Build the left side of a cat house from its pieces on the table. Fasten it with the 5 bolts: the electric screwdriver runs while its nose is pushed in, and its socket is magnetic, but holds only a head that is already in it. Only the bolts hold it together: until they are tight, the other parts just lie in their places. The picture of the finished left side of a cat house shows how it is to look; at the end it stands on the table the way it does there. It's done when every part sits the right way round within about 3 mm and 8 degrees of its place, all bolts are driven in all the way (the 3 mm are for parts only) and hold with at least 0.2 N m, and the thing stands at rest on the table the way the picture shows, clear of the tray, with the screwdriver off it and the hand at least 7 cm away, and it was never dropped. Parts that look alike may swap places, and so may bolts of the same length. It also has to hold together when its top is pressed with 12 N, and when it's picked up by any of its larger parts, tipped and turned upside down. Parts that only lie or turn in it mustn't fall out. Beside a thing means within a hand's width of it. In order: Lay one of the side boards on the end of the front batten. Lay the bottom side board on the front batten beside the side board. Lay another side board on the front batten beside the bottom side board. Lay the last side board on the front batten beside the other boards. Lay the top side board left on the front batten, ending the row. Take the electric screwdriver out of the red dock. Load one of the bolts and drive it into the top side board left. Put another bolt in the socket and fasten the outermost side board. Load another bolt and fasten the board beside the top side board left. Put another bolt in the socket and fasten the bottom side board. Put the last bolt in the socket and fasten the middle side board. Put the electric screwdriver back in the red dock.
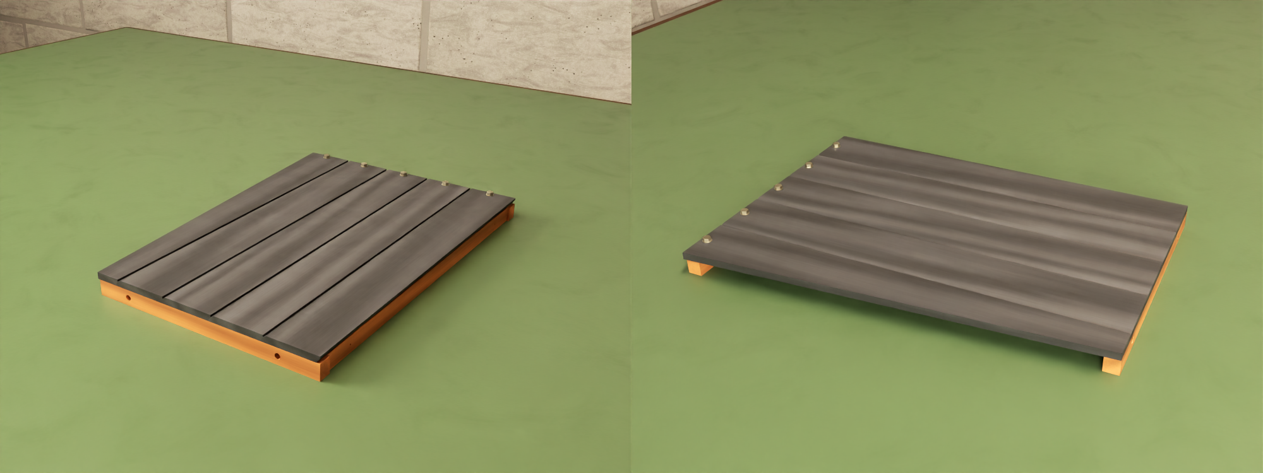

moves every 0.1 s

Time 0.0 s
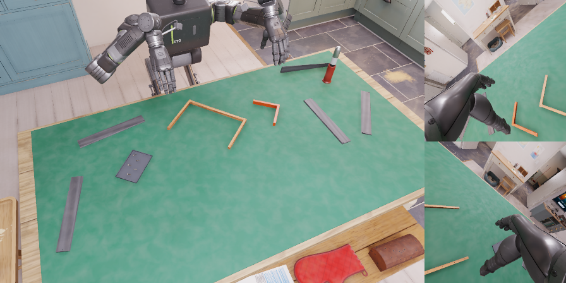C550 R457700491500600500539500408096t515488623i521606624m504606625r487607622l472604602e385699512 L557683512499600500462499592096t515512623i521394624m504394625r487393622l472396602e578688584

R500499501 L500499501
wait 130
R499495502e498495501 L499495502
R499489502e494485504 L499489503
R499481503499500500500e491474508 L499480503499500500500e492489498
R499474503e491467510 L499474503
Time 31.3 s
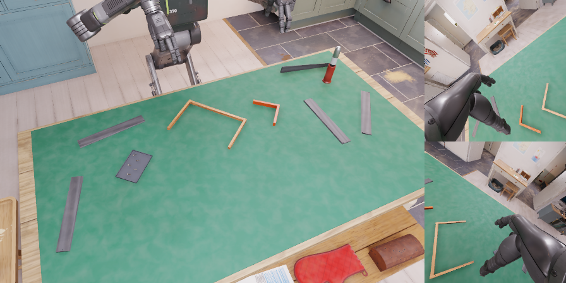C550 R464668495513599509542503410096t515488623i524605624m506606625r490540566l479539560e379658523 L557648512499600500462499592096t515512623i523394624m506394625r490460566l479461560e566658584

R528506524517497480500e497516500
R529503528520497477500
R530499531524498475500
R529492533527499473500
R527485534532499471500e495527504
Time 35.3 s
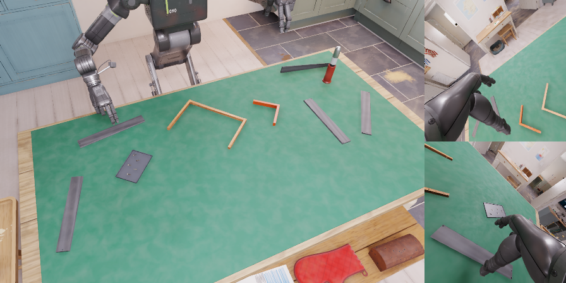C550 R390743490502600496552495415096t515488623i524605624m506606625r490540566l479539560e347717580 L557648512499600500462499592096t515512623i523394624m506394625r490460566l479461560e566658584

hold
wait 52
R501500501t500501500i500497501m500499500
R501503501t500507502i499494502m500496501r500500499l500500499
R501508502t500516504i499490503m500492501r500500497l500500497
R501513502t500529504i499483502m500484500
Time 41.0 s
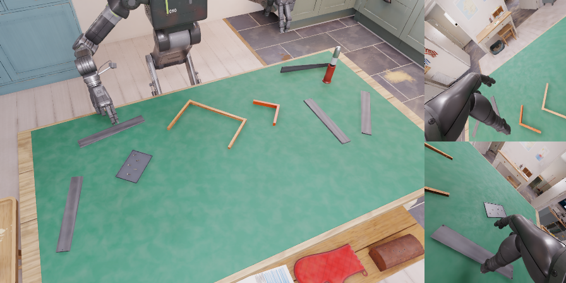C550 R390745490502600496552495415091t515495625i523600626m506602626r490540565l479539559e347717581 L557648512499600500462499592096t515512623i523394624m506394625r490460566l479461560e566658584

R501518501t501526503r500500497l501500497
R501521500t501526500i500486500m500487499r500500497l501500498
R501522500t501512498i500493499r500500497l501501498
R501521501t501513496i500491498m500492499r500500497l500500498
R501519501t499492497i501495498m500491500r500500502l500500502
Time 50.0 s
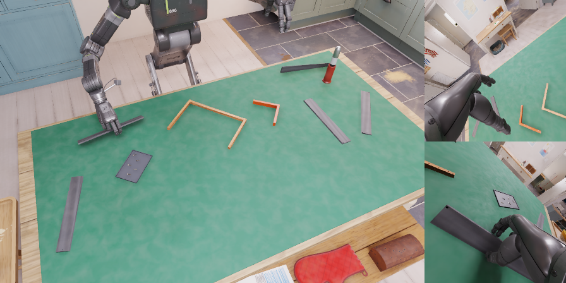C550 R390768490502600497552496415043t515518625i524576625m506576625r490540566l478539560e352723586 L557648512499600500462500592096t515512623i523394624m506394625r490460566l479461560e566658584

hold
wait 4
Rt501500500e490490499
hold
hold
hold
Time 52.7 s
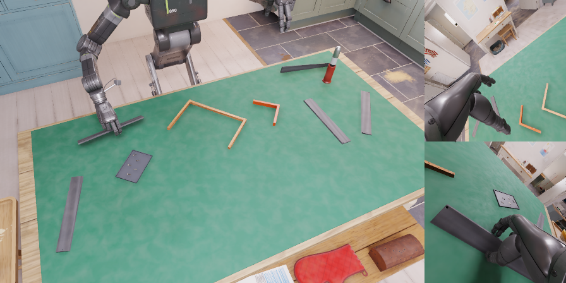C550 R390768490502600497552496415043t515518625i524576625m506576625r490540566l478539560e349721585 L557648512499600500462500592096t515512623i523394624m506394625r490460566l479461560e566658584

R501504501t500505500i500495500m501495500
R501505501i500495500m500495500
Rt500505500i500495500m500495500
R500505500t500505500i500495500m500495500
R499505501t501506500
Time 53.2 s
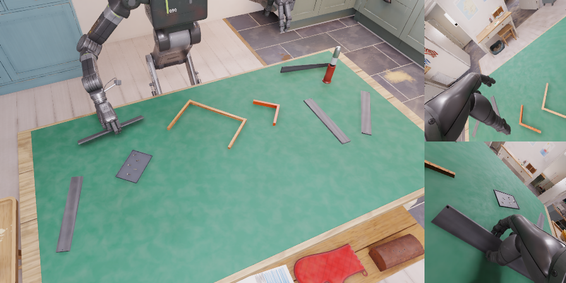C550 R390768491502600497552497415034t515519625i524568625m507568625r490540566l478539560e349721585 L557648512499600500462500592096t515512623i523394624m506394625r490460566l479461560e566658584

R499505502499500500500
Rt500506500
Rt500503499
R500505500t500508498i500497499m500497499r500501499l500500499
Rt501515497i499494499m499494498r500500497l501500497
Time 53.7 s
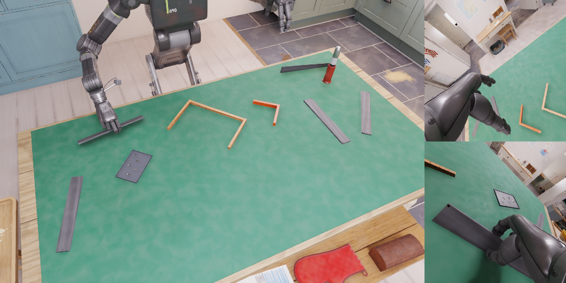C550 R389768491502600497552497415028t515522624i524565625m507565625r490540565l478539559e349721585 L557648512499600500462500592096t515512623i523394624m506394625r490460566l479461560e566658584

Rt502521495i499491498m499491497
Rr500500497l501501497
Rt501515497m500497500r500500497l501501497
Rt500502500r500500497
Rt499500501i500500501r500500497l500500498
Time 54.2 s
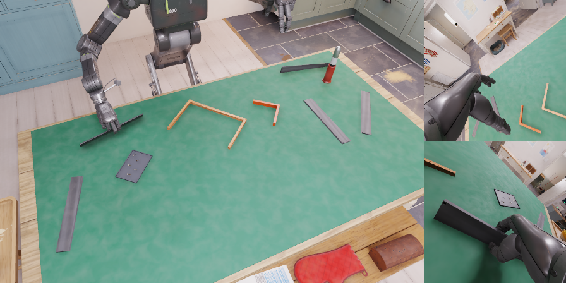C550 R389768491502600496552496415006t516537621i523558623m506559623r490540561l479540555e349721586 L557648512499600500462500592096t515512623i523394624m506394625r490460566l479461560e566658584

Rt499498501r500500497l500500498
Rt499496502i500501501m500500501l500500498
Rt499495502m500501501r499501499l500501499
Rt499495502i501502501r499502500l500501500
Rt499494502r500502501l500501501
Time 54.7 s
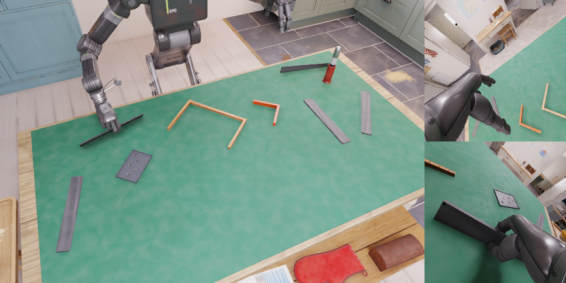C550 R390768491502600496552496415008t516536622i523559625m506559624r490541558l479541553e349721586 L557648512499600500462500592096t515512623i523394624m506394625r490460566l479461560e566658584

Rt499494502m500501501r500501502l500500502
Rt499493502i500502501r500500503l500499503
Rm500501500r500499503
Rl501499502
Rr500499502l501500502
Rm500501500
hold
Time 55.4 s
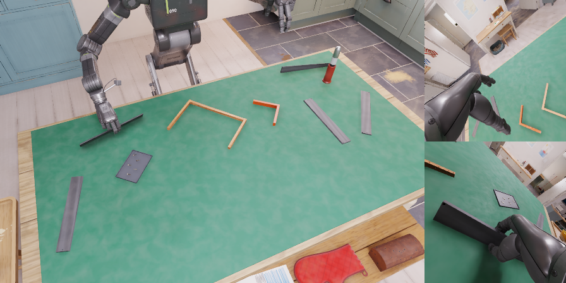C550 R390768491502600496552495415010t516535623i523559625m506561625r490540564l479540558e349721586 L557648512499600500462500592096t515512623i523394624m506394625r490460566l479461560e566658584

Rr500500501
hold
Rt499493501r500500501l500499501
hold
hold
Rt499494502i500507500m500505501
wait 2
Rt499493502r500500502l500500501
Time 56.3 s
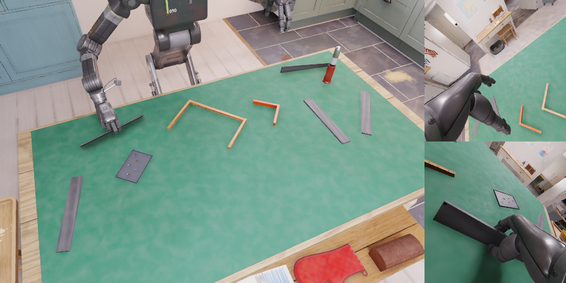C550 R390768491502600496552495415017t516533623i523566625m506566626r490540564l479539558e349721586 L557648512499600500462500592096t515512623i523394624m506394625r490460566l479461560e566658584

Rt499491502
Rt499490502r500500501
Rt498489502
Rt498488502
Rt498487502
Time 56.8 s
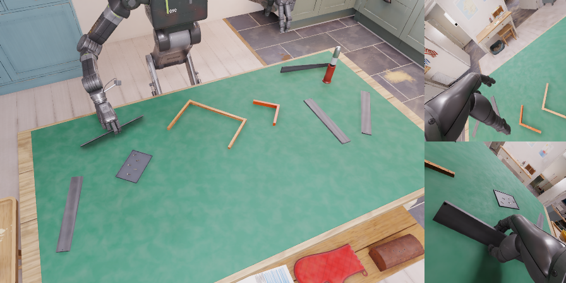C550 R390768490502600496552495415019t516532623i523566625m506566626r490540566l479539559e349721586 L557648512499600500462500592096t515512623i523394624m506394625r490460566l479461560e566658584

Rt498486502
Rt498486502
Rt498486502
Rt498486502
Rt498486502
hold
Rt498487502
hold
Rt498487502
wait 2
Rt499489501
hold
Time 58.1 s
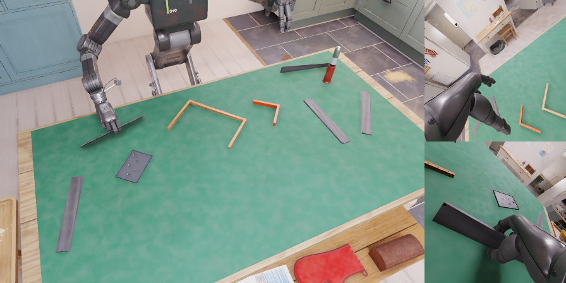C550 R390768490502600496552495415026t515525625i523566625m506566626r490540566l479539559e349721585 L557648512499600500462500592096t515512623i523394624m506394625r490460566l479461560e566658584

Rt499490501
hold
Rt499491501
hold
hold
hold
Rt499492501
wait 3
Rt499493501
Rt499490500i500503500m500503499
R499502503
R499498503t499491501i500501500m500501500
R499493503
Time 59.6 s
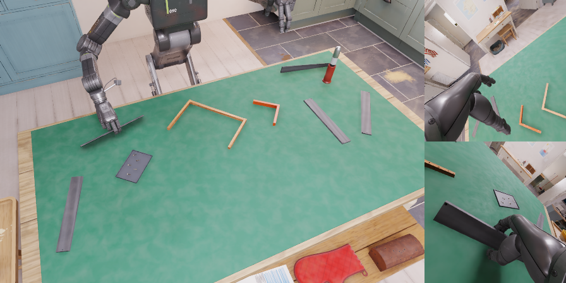C550 R389768491502600497552496415033t514520625i523569625m506569625r490540566l479539559e349721586 L557648512499600500462499592096t515512623i523394624m506394625r490460566l479461560e566658584

R499489502t500502500i500497500m500498500
R500488502t501510499i500495500m500496500
R500489502t501514499m500495500
R501492501t501513499i500495500m500495500
R501494501t500505500i500495500m500495500
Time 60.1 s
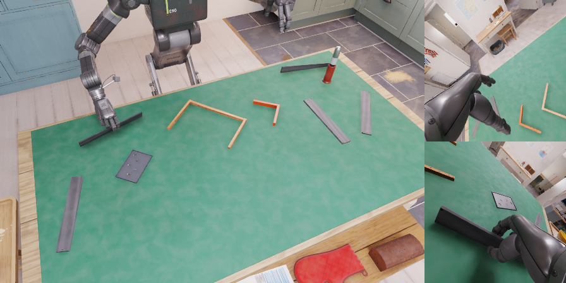C550 R389763491502600496552496415018t515530624i523563625m506563625r490540566l479539559e348719586 L557648512499600500462500592096t515512623i523394624m506394625r490460566l479461560e566658584

Rt500503500i500495500m500496500
Rt500501499i500499499m500498499
Rt501509497i500496498m500496498r500500498l500501499
Rt501513496i499494498m500494497r500500497l501500497
R500498501t501516495i499493498m500493497r500500497l501500497
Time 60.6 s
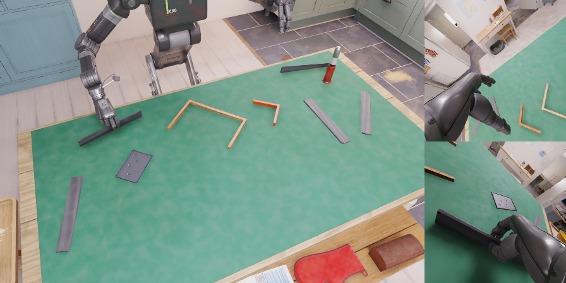C550 R389763491502600496552496415003t516539622i523557624m506558624r490540564l479539558e347719586 L557648512499600500462500592096t515512623i523394624m506394625r490460566l479461560e566658584

Rt501512496i499495499m500493498r500500497l501500497
Rr500500497l500500497
Ri499494498r500500497
R501499500t501512496i499493498m499493497r500500497l500500498
Rr500501497l500501498
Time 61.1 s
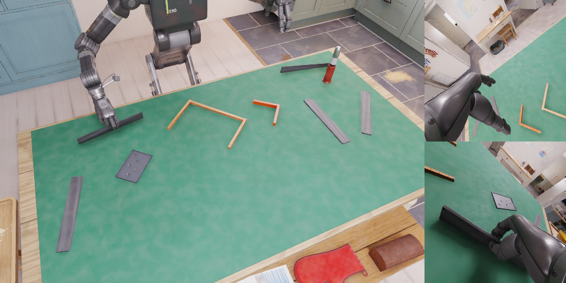C550 R389763491502600496552496415001t516540622i523556624m506556624r490540560l479539554e347719586 L557648512499600500462499592096t515512623i523394624m506394625r490460566l479461560e566658584

R501497500
R501495501t501513495i499493497m500493497r500501498l500501498
R500493501
R500492501r499501499l500501499
R501491501
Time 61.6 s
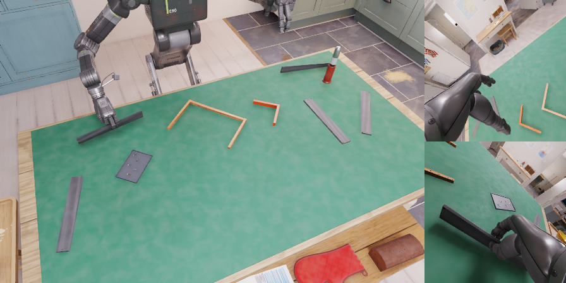C550 R389761491502600496552496415001t516540623i524555624m506556624r490541557l479541551e347718585 L557648512499600500462499592096t515512623i523394624m506394625r490460566l479461560e566658584

R501493501r499501499l500501499
Rr500502499
hold
hold
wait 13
R501497500 L500501502499502500500t500499500i501501500m500501500
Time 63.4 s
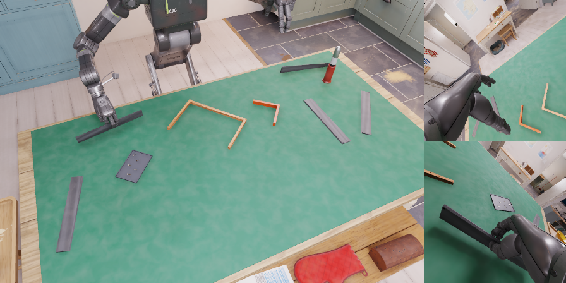C550 R389759491502600496552496415001t516540623i524555624m506556624r490543556l478542550e347718585 L557648512499600500462500592096t515512623i523395624m506394625r490460566l479461560e566658584

R500496500t500513495 L497505503496505500500e509507509
R500492501 L492510506492510500500t500496501i500503501m500504500e518514518
R500487501 L485516509487517499500t500497501e525523527
R500481501501500500500 L480522511484522499500t500495501i500505501m500504500
R500471500502500499500 L479524512481525500500t500495501i500503501m500501500
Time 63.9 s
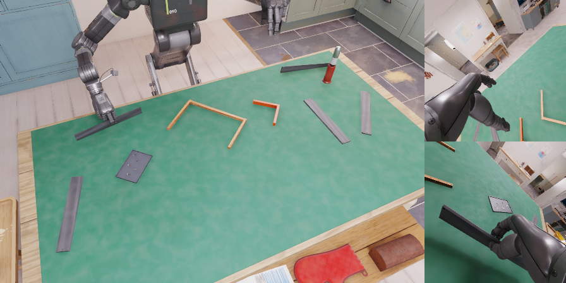C550 R389754491502600497552496415001t516540623i524555624m506556624r490543556l478542550e345717584 L550655514499598481486518597093t515507624i524400626m506398625r490460566l479461560e574667593

R502463500506501495500 L480525512480526500500t500487502i500506501m500505500r500500498l500500498
R506455499511502491500 L481528512480526499500t501475502i499512502m500511501r500500497l500500497
R512451499517503487500 L481528511480526499500t501477501i499512501m500511500r500500497
R519453500522504484500 L481527510480526499500t501472497i499515500m500515499r500500497l501499497
R527460502524505483500 L481526509480526499500t500485497m500509499r500500497
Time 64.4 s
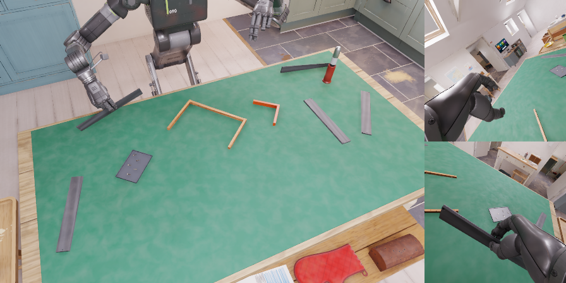C550 R395732492523595522549508413000t516540623i524555624m506556624r490543556l478542550e343708572 L539668518485587452528550582044t516474625i523417627m506414625r490460562l479460556e579691610

R536469503525505482500 L480527508480526498500t499511498i501503498r500500502l500500502
R543478506525505482500 L480528508480526498500t499520500i501496498m500498500r500499504l500500503
R547484508525505483500 L480528508480526498500i501495499
R551486509525506483500t501513495 L480528508480526498500t500504500i501500500m500501500r500500502l500500502
R553488509524506484500 L479526508480525498500i500502500
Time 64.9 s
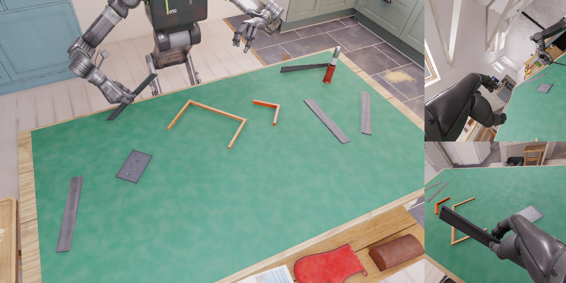C550 R419721497552567554547531417000t516540623i524555624m506556624r490543556l478542550e351708558 L527681522463568437559570540059t515490624i524416625m506416625r490459566l479460559e574710622

R554490508523506485500 L478526509479525497500t500495500i500505500m500504500l500501501
R554492508522505486500 L478527510479526497500i500504500m500505500
R554493508522506486500e534522492 L479528509479526497500t500492500i500503500m500503500
R553494508522506486500 L480527508479525497500t501481497i499509499m500508499r500500497l500500498
R553494509522506487500 L480526506479525496500t502477496i499511499m500510498l501500497
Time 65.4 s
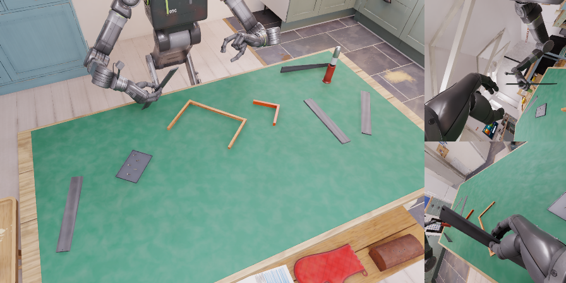C550 R447716501569527567549550429000t516540623i524555624m506556624r490543556l478542550e367718552 L515694527437546437568572486035t516475623i523425625m506424624r490459564l479461558e560724619

R552495510523506487500 L480525504479525496500t503470491i499517497m500516496r500500497
R552495511523506487500 L479523500481522496500t501482495m500512498r500500497l501499497
R552494511523506487500 L477520498485517497500t498515504i501497501m500498502r500500502l500500502
R552493511523506488500 L476518495490512497500r500500502l500500502
R551492511522506489500 L477516493r500501503
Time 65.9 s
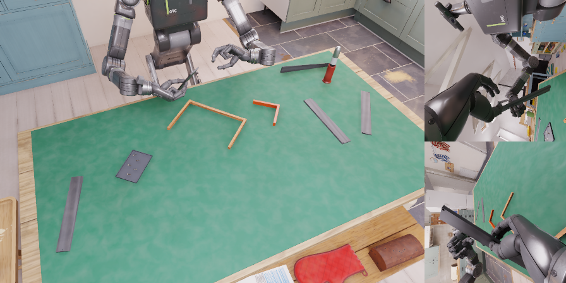C550 R474711505577484562556564447000t516540623i524555624m506556624r490543556l478542550e383728554 L503704527421534448560560448028t515473624i524430625m506430624r491460564l479461558e550726608

R545494509519506490500 L481512491499502499500r499500502l500500502
R533495507514504493500 L487508493
R520497504509503496500 L492504495
R508498502 L496502498
R502499501
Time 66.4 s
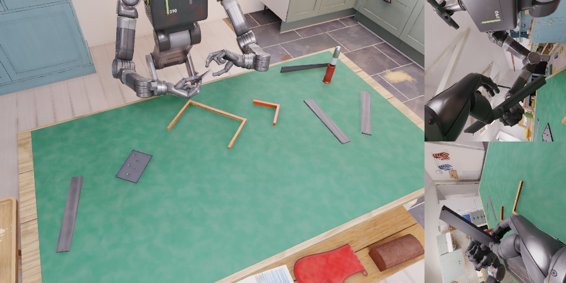C550 R486709506578467553559567455000t516540623i524555624m506556624r490543556l478542550e394733557 L498708524421535449560560448033t515477624i524429625m506429625r490460566l479461560e546726605

hold
hold
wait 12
Ri498493498
hold
hold
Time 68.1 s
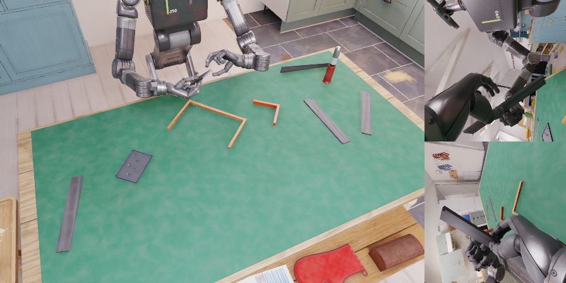C550 R486709506578467553559567455000t516540623i523555625m506556624r490543556l478542550e393733557 L498708524421535449560560448033t515477624i524429625m506429625r490460566l479461560e546726605

Ri499492497
hold
hold
hold
hold
L496500498499500500500
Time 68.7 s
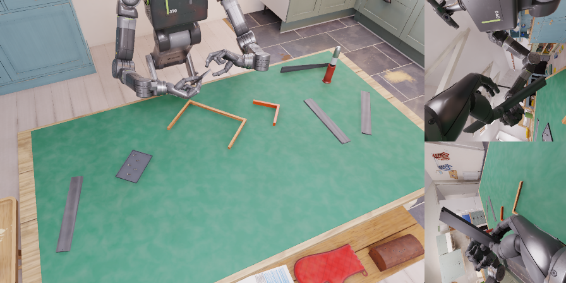C550 R486709506578467553559567455000t516540623i523555625m506556624r490543556l478542550e393733557 L498708524421535449560560448033t515477624i524429625m506429625r490460566l479461560e546726605

L490503493498500501500
L485505490497500501500
L484505490497500501500e493498493
L485503492e499496494
L488502494
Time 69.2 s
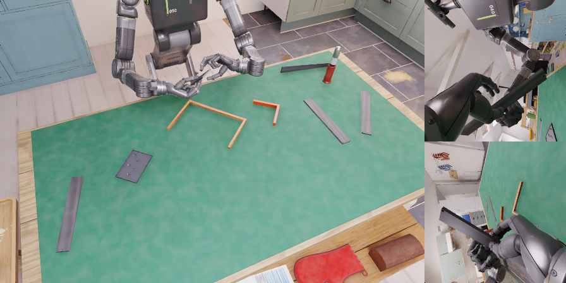C550 R486709506578467553559567455000t516540623i523555625m506556624r490543556l478542550e393732557 L492710519421532448559559445033t515477624i524429625m506429625r490460566l479461560e543726601

L491502496e500498496
L491502495i500499500
L492502496t500495500i500504500m500504500
L494501497
L497500498t500490500i500509500m500509500
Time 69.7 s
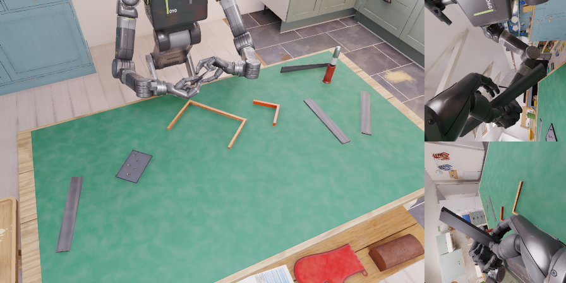C550 R486709506578467553559567455000t516540623i523555625m506556624r490543556l478542550e393733557 L487712517421532448560559445027t515474624i524432625m506432625r490460566l479461560e542725599

L498501499t500499500i499500500m501500500
L498501500t501492498i499503499m500503499r500500498l500500498
L499501500t501485495i499507498m500506497r500500497
Lt502481494i499510498m499510497l501500497
Lt501487496m500507498r500500497l501499497
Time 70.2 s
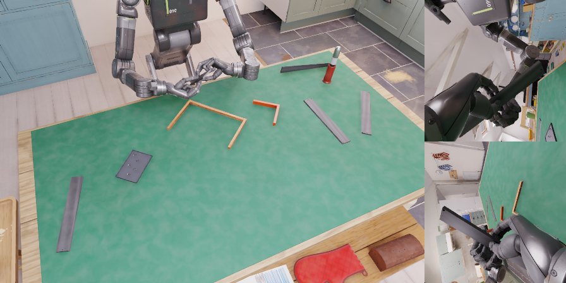C550 R486709506578467553559567455000t516540623i523555625m506555624r490543556l478542550e393733557 L487712516421532448560559446003t516458621i523441624m506441622r490460563l479461558e541725599

Lt501494498r500500497
Lt501494498l500500498
Lt501491497i500506498m500504499r500499497l500500498
Li500507498l500500498
Lm500504499r500499497l500499498
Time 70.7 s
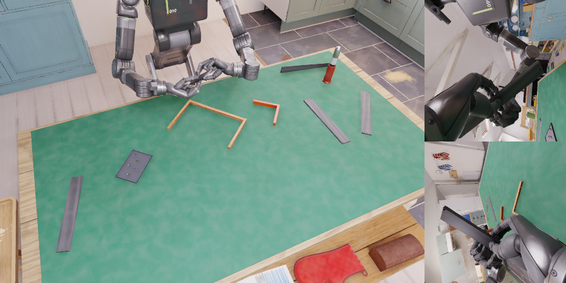C550 R486709506578467553559567455000t516540623i523555625m506555624r490543556l478542550e393733557 L487712516421532448560559446001t516458621i523441624m506443623r490459559l478460554e541725599

Lt500490496i499507498m500504499l500499498
Lm499505499r500499498l500499498
Lt500489496i499507498
Lr500499499l500499499
Lt501488496i499508498r500499499
Lm500505498
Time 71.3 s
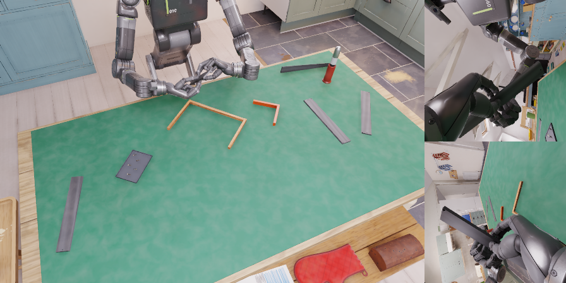C550 R486709506578467553559567455000t516540623i523555625m506555624r490543556l478542550e393733557 L487712516421532448560559446001t516458622i524442625m505443624r490458556l478458551e541725599

Lt501487495m500506498
Li498509497
hold
Lt501486495m500506497
hold
hold
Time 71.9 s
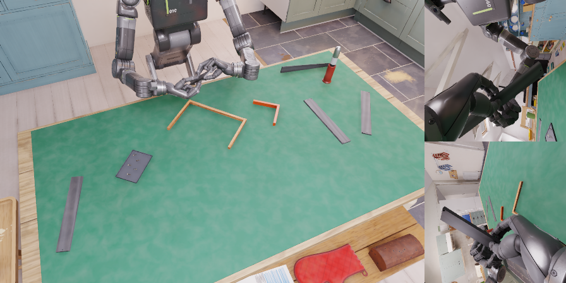C550 R486709506578467553559567455000t516540623i523555625m506555624r490543556l478542550e393733557 L487712516421532448560559446000t516458623i523442625m506444624r490457556l478458551e541725599

hold
hold
Ri498492496
hold
Rm500494498
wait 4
Rt500507498i500496499m500497499
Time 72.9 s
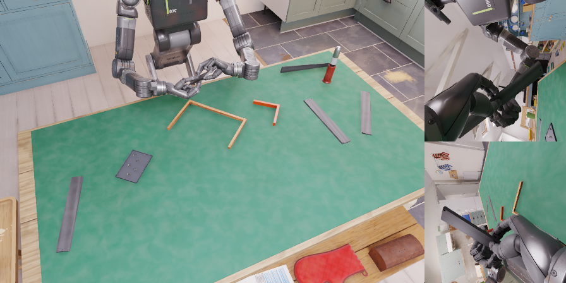C550 R486709506578467553559567455000t516540623i523555624m507555625r490543556l478542550e393733557 L487712516421532448560559446000t516458623i523442625m506444624r490457556l478458551e541725599

Rt501500500i500499500m500499500
Rt500499500i500501500m500501500
Rt500499500i499502500m500502500
Rt500498500i500502500m500503500
Rt500498500i500503500m500503500
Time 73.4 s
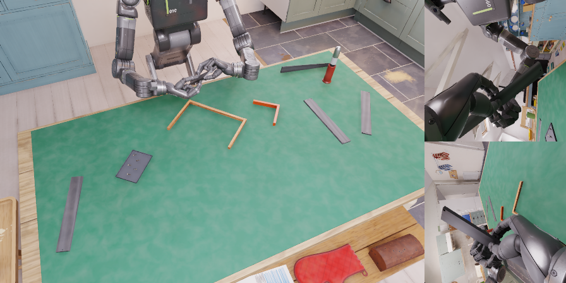C550 R486709506578467553559567455005t516537623i523557625m507558625r490543556l478542550e393733557 L487712516421532448560559446000t516458623i523442625m506444624r490457556l478458551e541725599

Rt500497500m500503500
Rm500503500r500499501l500500501
Rt499496500i500502500m500503500r500498504l501497503
Rt499496501i501503501m500503500r500499503l500499504 Lt500486494
Rt499493501i501507501m500506500r500499506l501498504
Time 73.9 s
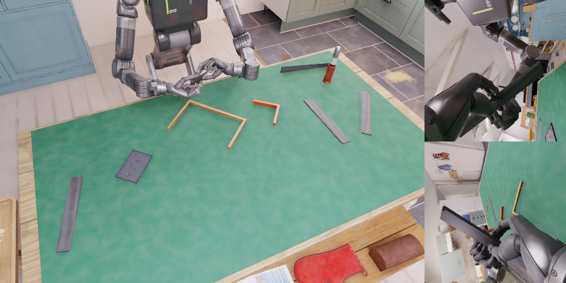C550 R486709506578467553559567455014t515533624i523561625m507562625r490541559l478540553e393733557 L487712516421532448560559446000t516458623i523442625m506444624r490457556l478458551e541725599

R500500501t500493501i501507501m500506501l500499505
R498500500i500505500m500505500r500500502
R495501498r500500502l500501503
R491502495499500500500r500500502l501500502
R486504492497499500500t500499500
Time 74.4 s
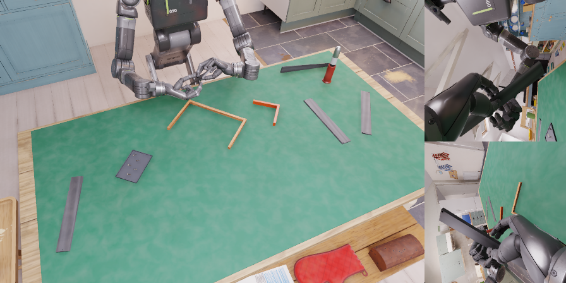C550 R484709505578467553559567455027t515526625i524568625m507569625r490541564l479539559e393732557 L487712516421532448560559446000t516458623i523442625m506443624r490457556l478458551e541725599

R483505488493498501500r500500502 L501500502502499500500
R480505485486497503500r500499501 L502502502505496499500t501486494
R479504484478496505500r500499501 L503506503510492497500
R478502484473495507500 L505510504516488494500
R478500484471494508500 L506512504521484493500
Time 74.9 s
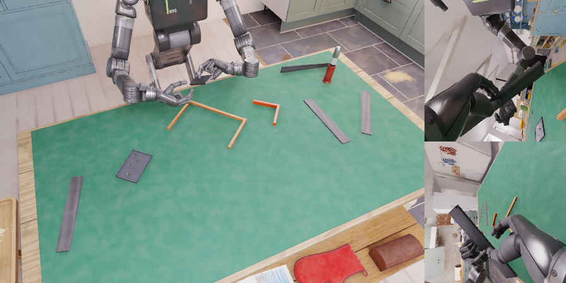C550 R474713498576489564558556441028t515525624i524568625m507569625r490540566l479539559e389727551 L488715516428542445567563460000t516458623i523442625m506443624r490457556l478458551e543727604

R478497483470494508500 L507513504523482492500
R478495483469494507500 L507514503524481491500
R478493483469494507500 L506513502524481491500
R478493483469494508500 L505512501524481490500
R478492483470494508500 L505512501524482490500
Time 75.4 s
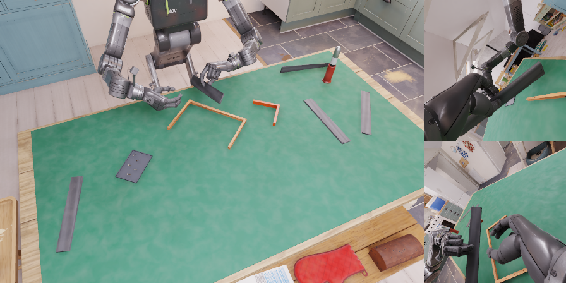C550 R463714489567534566559528425028t515525624i524568625m507569625r490540566l479539559e383718543 L492724516455574451582556510000t516458623i523442625m506443624r490457556l478458551e553725611

R478492484470494508500 L505512501524482490500
R478492484469494508500 L504513502525482489500
R477493485469494508500 L503512502525482489500
R477492485470495508500 L504512501524482488500
R477493486470495509500 L504514501524482488500
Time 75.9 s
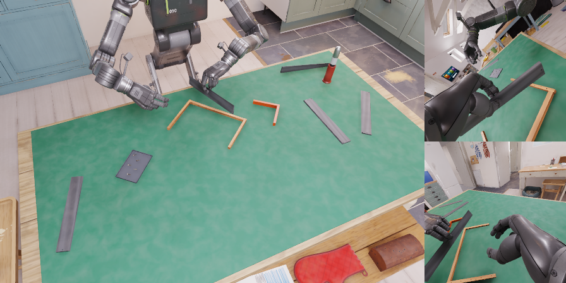C550 R450712480554572543565497424028t515525624i524568625m507569625r490540566l479539559e377711540 L495732517483596478580526553000t516458623i523442625m506443624r490457556l478458551e558718605

R478494485470495509500 L504517501525483488500m500507497
R479495486470494509500 L504521500525483487500
R480495487472494508500 L504523499525484487500
R483495490476495507500 L503523499523485487500
R488496493483497505500 L502521498521487489500
